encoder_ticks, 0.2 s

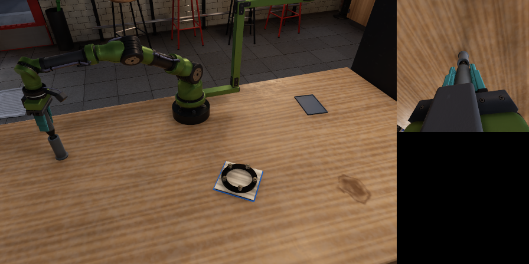R joints 54 52 -49 59 9 91 -19, 120 -554 160, -2 -11 -99, -98 21 0, 34. Camera 1023 -227 782, -74 19 -65, 26 96 -2
2663,2639,1493,2716,2148,3086,1833,34

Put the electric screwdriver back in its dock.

2660,2639,1494,2722,2152,3078,1836,0
